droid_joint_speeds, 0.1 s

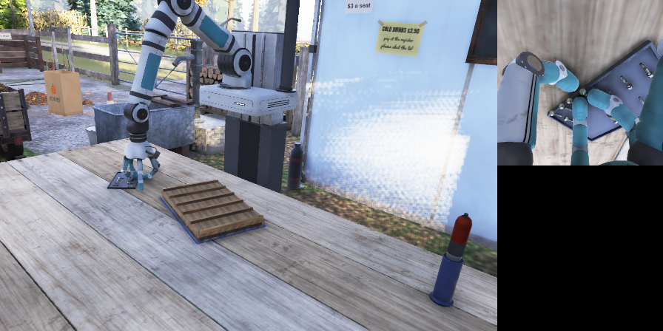R joints 4 48 113 0 19 45, 517 -34 766, 0 0 -100, 64 -77 0, 17, tips 0 -17 132, 113 -37 129, 10 13 133, -10 14 133, -113 -36 129. Torso joints 716. Base. Camera 1206 1059 1293, -72 -60 -34, -65 75 5

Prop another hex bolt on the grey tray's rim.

[0.00, -0.03, 0.02, 0.00, 0.01, 0.00, 0.88, 0.000, 0.000, 0.000, 0.000, 0.000, 0.000, 0.000, 0.000, 0.000, 0.000, 0.000, 0.000, 0.000, 0.000, 0.000, 0.000, 0.000, 0.000, 0.00]
